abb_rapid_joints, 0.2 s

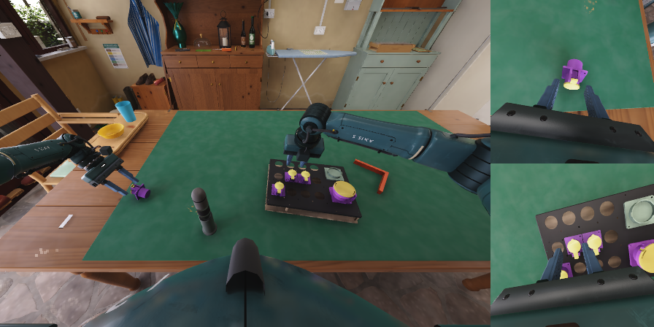R joints 82 40 -88 96 -110 80 67, 537 -181 128, 27 -3 -96, -16 -99 -1, 37. L joints 83 51 -120 40 -33 84 53, 489 431 49, -12 -57 -81, -98 21 0, 48. Torso joints 361. Base. Head 0 44. Camera 111 0 533, 72 0 -70, 0 -100 0
T_ROB_R: MoveAbsJ [82.0,39.8,-87.7,96.1,-110.4,80.4,67.0], vmax, fine, tool0;
T_ROB_R: g_MoveTo 37.0;
T_ROB_L: MoveAbsJ [82.5,50.8,-119.6,39.7,-32.9,84.1,53.2], vmax, fine, tool0;
T_ROB_L: g_MoveTo 48.0;
Set_torso [361.1];
Set_base [0.0,0.0,0.0];
Set_head [0.0,44.1];

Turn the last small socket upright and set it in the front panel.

T_ROB_L: MoveAbsJ [81.1,50.6,-119.2,41.0,-32.8,81.8,53.4], vmax, fine, tool0;
